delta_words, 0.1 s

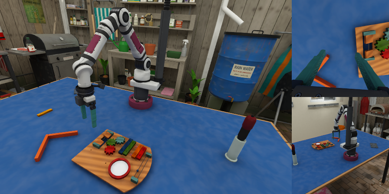R -238 400 507, -2 100 0, 76 2 -65, 76. Camera 485, 3 46 89, 100 -7 0

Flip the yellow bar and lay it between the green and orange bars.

R left 47 down 1 away 21 tipaway 5 ccw 15 tipleft 6
